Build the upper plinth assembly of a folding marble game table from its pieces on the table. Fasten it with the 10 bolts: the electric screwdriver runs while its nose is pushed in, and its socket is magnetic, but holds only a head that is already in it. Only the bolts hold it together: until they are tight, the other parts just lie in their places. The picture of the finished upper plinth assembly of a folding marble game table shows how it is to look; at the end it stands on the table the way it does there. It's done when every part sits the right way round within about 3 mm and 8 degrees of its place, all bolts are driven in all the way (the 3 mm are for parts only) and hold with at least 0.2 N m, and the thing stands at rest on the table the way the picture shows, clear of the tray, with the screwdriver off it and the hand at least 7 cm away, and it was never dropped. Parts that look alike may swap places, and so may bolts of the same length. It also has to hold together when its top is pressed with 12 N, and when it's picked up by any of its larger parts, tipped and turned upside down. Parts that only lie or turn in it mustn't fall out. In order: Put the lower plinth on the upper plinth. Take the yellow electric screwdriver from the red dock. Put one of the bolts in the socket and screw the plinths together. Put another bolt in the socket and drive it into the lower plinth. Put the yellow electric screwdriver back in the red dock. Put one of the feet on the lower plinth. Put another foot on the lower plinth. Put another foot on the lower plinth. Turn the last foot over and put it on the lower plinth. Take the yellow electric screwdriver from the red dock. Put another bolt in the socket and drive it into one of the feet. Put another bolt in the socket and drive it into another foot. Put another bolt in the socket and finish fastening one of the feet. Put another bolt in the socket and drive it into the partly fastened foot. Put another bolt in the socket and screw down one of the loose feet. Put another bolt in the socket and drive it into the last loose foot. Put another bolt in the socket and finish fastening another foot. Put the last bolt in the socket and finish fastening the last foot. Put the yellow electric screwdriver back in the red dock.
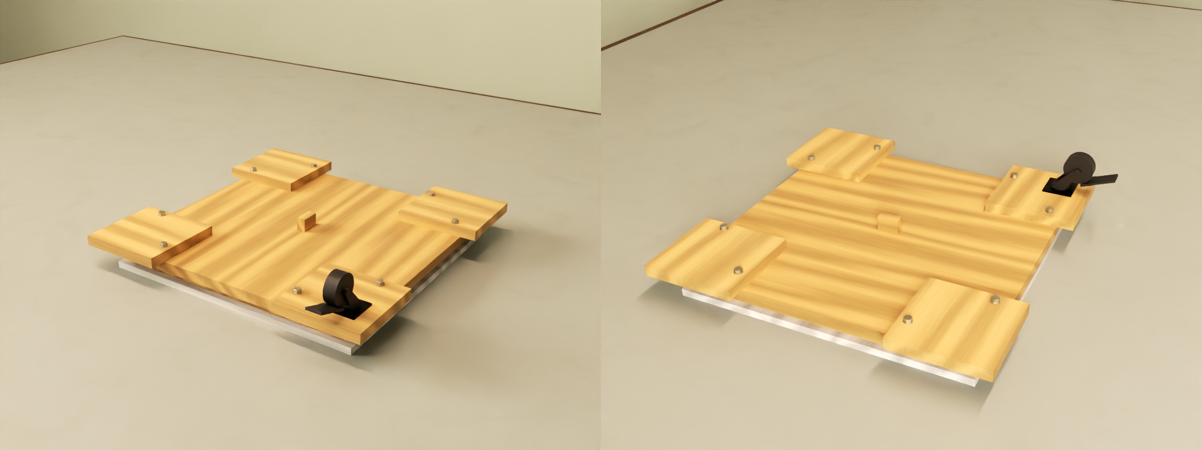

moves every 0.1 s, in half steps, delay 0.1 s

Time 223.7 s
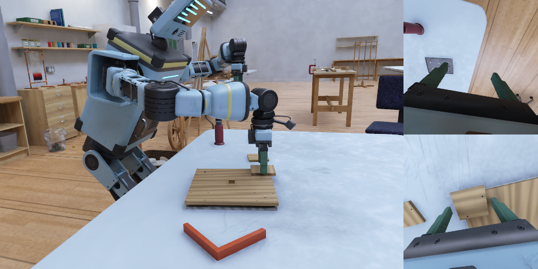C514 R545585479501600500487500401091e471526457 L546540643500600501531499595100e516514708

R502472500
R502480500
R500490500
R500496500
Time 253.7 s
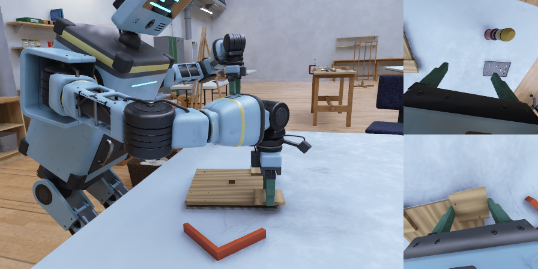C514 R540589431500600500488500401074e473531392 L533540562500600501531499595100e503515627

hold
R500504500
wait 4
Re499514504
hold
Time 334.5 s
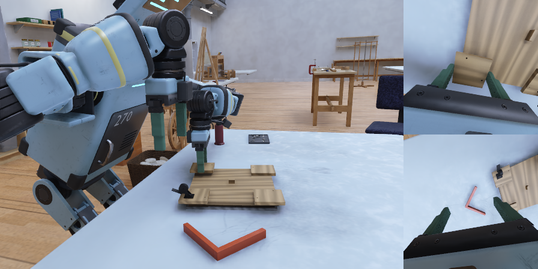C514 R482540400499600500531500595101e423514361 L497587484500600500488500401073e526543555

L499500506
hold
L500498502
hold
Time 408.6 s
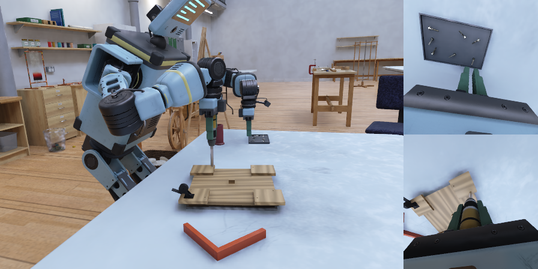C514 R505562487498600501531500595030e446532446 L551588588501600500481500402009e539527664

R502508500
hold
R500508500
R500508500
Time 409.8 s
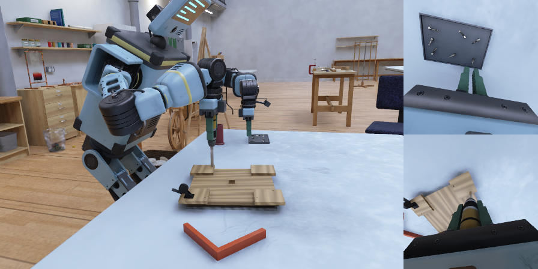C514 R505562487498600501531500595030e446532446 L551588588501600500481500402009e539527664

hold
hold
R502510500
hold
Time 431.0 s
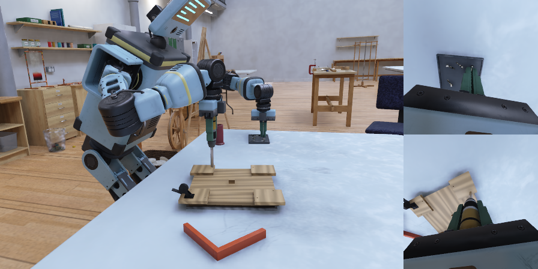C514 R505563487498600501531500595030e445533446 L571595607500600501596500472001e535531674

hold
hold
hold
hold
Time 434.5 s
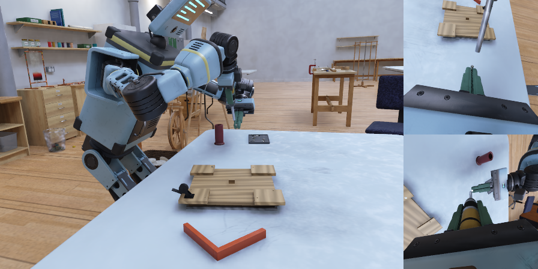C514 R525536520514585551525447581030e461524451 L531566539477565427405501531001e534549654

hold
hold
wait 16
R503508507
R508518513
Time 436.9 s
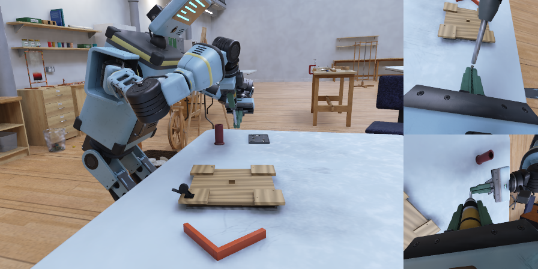C514 R527540523514585551525447581030e463526452 L531566538477564427405501530001e534550653

hold
R500500500
hold
hold
hold
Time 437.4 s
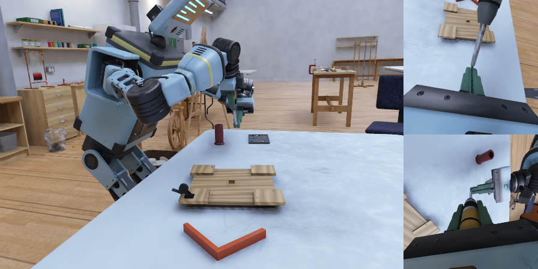C514 R527540523514585551525447581030e463526452 L531565538477564427405501530001e534550653

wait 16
R499504504
R501508506
R503510507
R503512507 L500496500500500500500
R501510506
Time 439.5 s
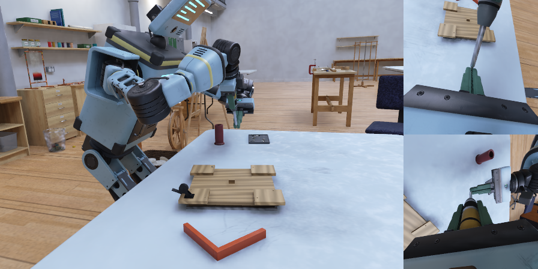C514 R527541524514585551525447581030e463526453 L531566538477565427405500530001e534550653

hold
hold
R501508504
R501508504
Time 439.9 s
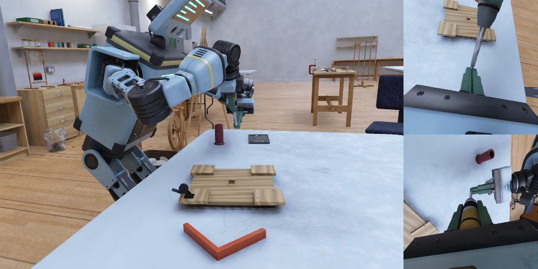C514 R527542524514585551525447581030e464527453 L531566539477565428405500530001e534549653

L499494496
R499506504
R499508506
R501508506
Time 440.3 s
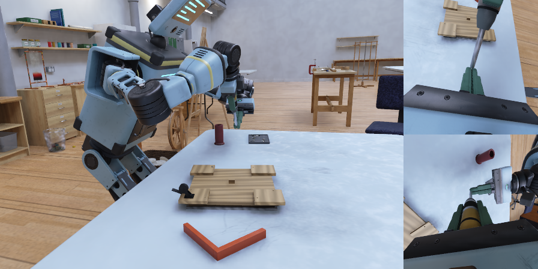C514 R527542525514585551525447581030e464527453 L531566539477566428405500530001e534549653

hold
R501506504
R501508504
hold
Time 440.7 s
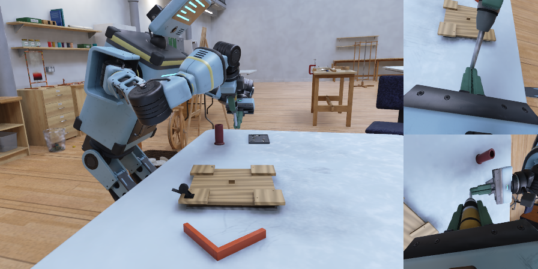C514 R527543525514585551525447581030e464527453 L531566539477566428405500530001e534549653

R499506504
hold
hold
Re512544518
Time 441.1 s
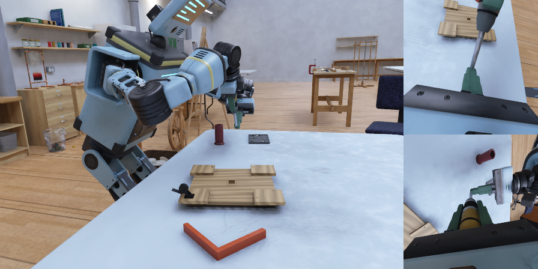C514 R527543525514585551525447581030e464527453 L531566539478566428405500530000e534549653

R501502506
R500500502
R500492500504502499500 L497492493496500499514
L497496495498500500510
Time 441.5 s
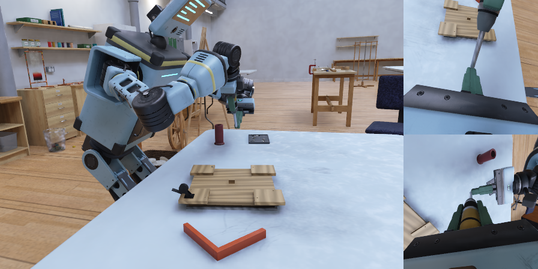C514 R527543524514585550526448581030e465532455 L531566539477566428405500530000e534549653

hold
hold
R500498498 L498498500
R499492494
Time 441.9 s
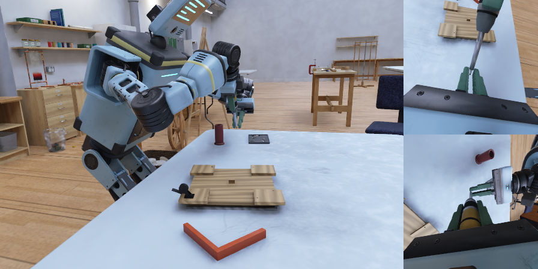C514 R527543525514584552526446580030e465532455 L531566538478565427405501530010e534549652

R500488486498500500500 L500498502
R504486470492500501500 L503494510
R511490453483502504500 L506490517499504496500
R520498432475502508500 L509488523498514488500
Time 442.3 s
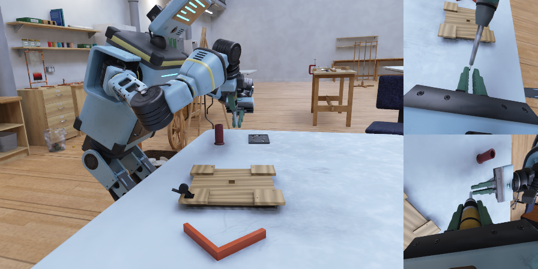C514 R527541521514586550526448582030e465531454 L531565539478565427405501530010e534549653

R524508415466500511500 L512492528497524475500
R532516402458500512500e516450500 L516496529497536461500
R533522398456500512500e514434500 L516502531497548449500e510476516
R530528403460502512500e508438499 L516510529494558441500
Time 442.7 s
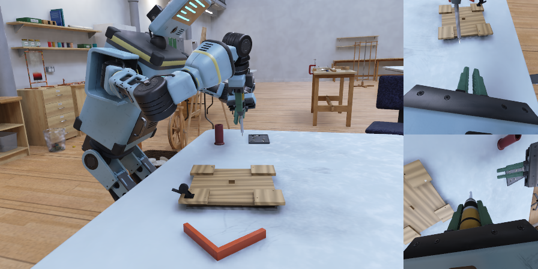C514 R532542504507596528529471591030e468523455 L534563545477568430413518546010e535547657

R526532417466502509500e508454503 L518514527495564439503
R519538440475500507500 L519516525495566439500
R512536461483500504500 L519512525495568439500
R505530480 L518514527496570441500
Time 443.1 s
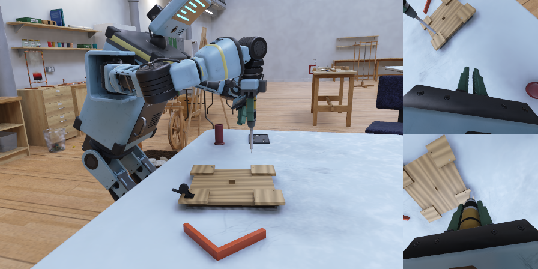C514 R538549487500600504531496595030e469514455 L537566550479575437457550575010e536542659

R503518494 L520512527498570443503
L522512527498572445503
L520512529497574447496
R500498500 L518514529497576449500e507482509
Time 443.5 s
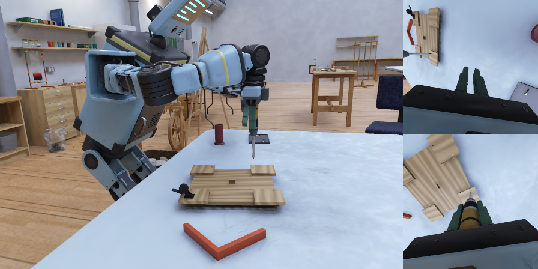C514 R539554484499600501531500595030e470516455 L542568556482582446523557579013e537539660

L518512529499576449500
L518512529501578452500
L520510527501580454500
L518514527502582458500
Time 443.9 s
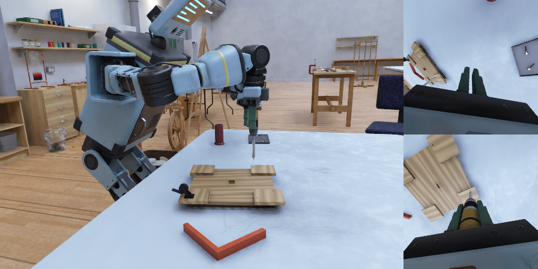C514 R539554484499600501531500595030e470516455 L546571563485588455579538548008e538536662

L518514527502582460500
L516512527501582462500e504482503
L518510527503584464500
L516510527505584466500
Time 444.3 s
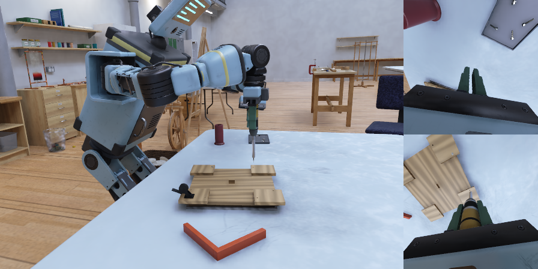C514 R539554484499600501531499595030e470516455 L550574568488593465599510492008e539533662

L516512529505586468500
L518512529504586470500
L520512527506586473500
L518510527508586475500e504482499
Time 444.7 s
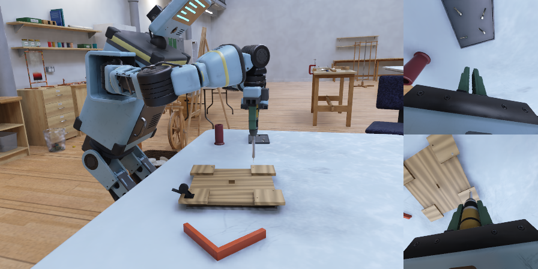C514 R539554484499600501531499595030e470516455 L554576574491596475575490434008e539531663

L518510527507588477500
L518510527507588481500
L518512529508590483500
L518512529510590485500
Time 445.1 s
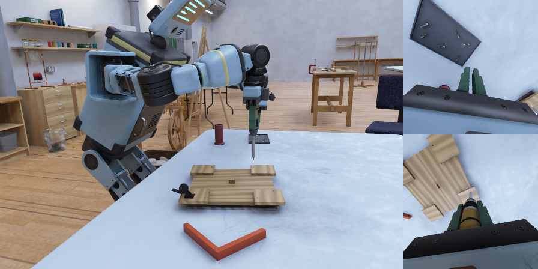C514 R539554484499600501531499595030e470516455 L558579580494599485517486402008e540528663

L518514529512588488500e502486498
L519518525510582489500
L517522521509572491500
L512528516507554493500
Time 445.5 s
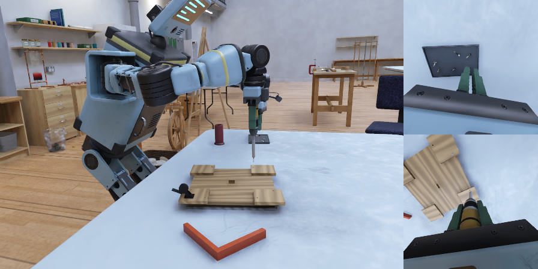C514 R539554484499600501531499595030e470516455 L562582586497600496454495411008e540526662

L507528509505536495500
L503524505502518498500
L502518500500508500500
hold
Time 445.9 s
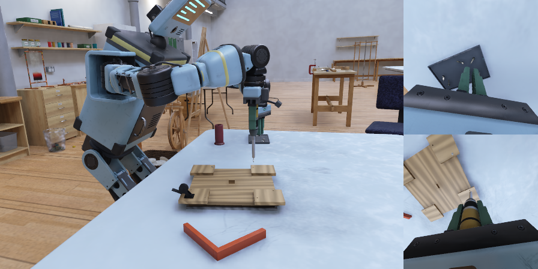C514 R539554484499600501531499595030e470516455 L564588589500600500430500429008e540528662

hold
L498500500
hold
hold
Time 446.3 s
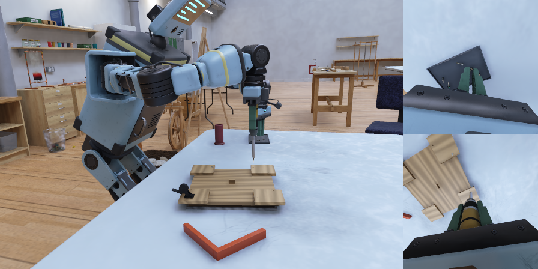C514 R539554484499600501531499595030e470516455 L564589588500600500429500429008e540528662

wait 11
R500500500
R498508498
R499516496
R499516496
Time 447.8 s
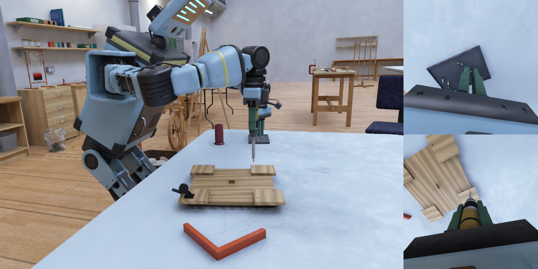C514 R538555484499600501531500595030e469516455 L564589588500600500429500429008e540529662

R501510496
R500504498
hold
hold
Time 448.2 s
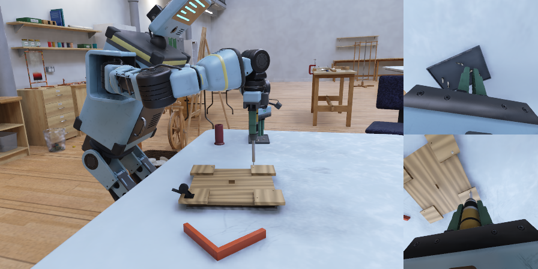C514 R538558483499600501531499595030e469517455 L564589588500600500429500429008e540529662

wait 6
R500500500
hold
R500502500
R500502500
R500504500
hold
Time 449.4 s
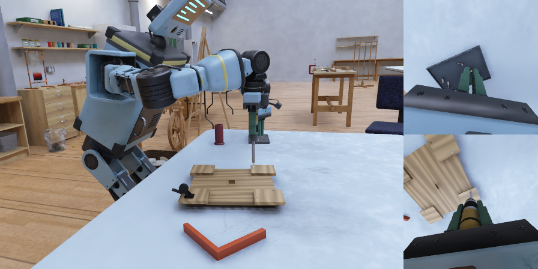C514 R539558483499600501531499595030e469517455 L564589588500600500429500429008e540529662

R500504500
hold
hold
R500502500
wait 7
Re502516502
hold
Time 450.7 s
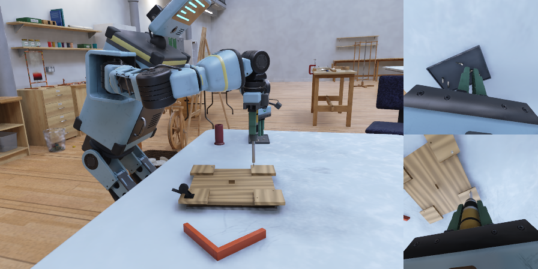C514 R538558483499600501531500595030e469518455 L564589588500600500429500429008e540529662

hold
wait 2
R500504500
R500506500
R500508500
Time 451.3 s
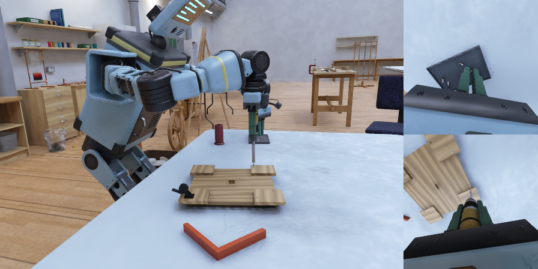C514 R538558483499600501531499595030e469519455 L564589589500600500429500429008e540529662

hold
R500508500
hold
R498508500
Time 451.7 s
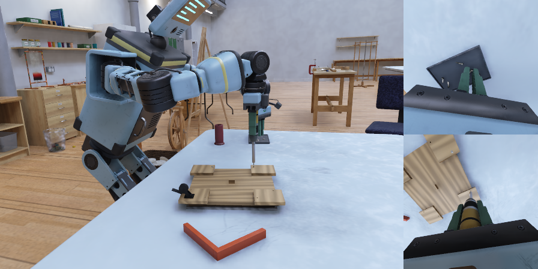C514 R538559483499600501531500595030e469520455 L564589589500600500429500429008e540529662

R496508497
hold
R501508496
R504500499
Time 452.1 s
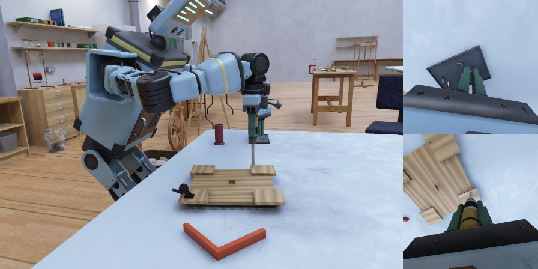C514 R538560483499600501531499595030e468520455 L564589588500600500429500429008e540529662

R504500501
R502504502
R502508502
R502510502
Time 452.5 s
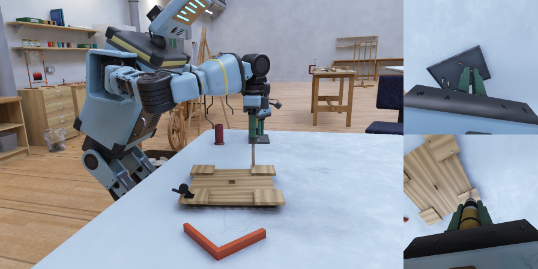C514 R538561483499600501531500595030e469520455 L564589588500600500429500429008e540529662

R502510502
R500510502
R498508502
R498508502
